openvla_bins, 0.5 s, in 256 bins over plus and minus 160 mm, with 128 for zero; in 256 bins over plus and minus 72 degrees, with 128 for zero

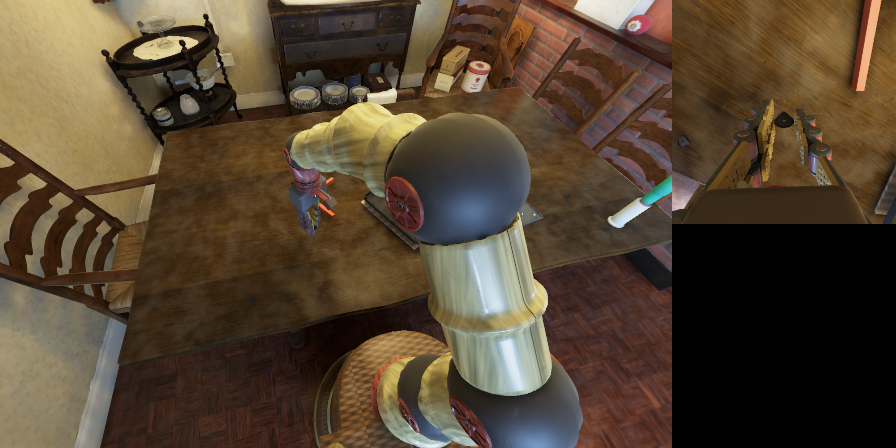R -72 1 814, -1 58 81, 65 -61 44, 23. Base. Camera 1524, 0 -57 -82

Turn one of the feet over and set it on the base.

184 100 173 128 130 131 33 128 128 128
